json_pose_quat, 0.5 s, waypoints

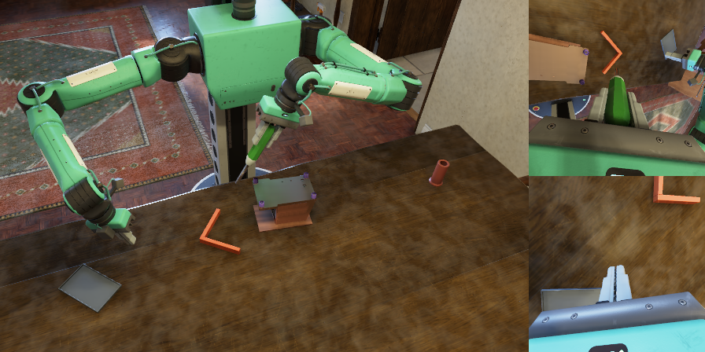R 512 -500 124, 4 33 -94, 51 81 30, 2. L 496 -104 358, -5 -46 -89, -8 -88 46, 29. Camera 1303 -425 1096, -65 27 -71, 36 93 2
{"right": {"position": [0.512, -0.500, 0.124], "rotation": [0.027, -0.264, -0.950, -0.165], "gripper": 0.002}, "left": {"position": [0.496, -0.104, 0.358], "rotation": [0.237, 0.970, -0.043, -0.013], "gripper": 0.029}}

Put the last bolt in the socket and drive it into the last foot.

{"right": {"position": [0.496, -0.408, 0.164], "rotation": [-0.057, 0.109, -0.955, -0.268], "gripper": 0.000}, "left": {"position": [0.493, -0.108, 0.353], "rotation": [0.257, 0.965, -0.043, -0.016], "gripper": 0.001}}
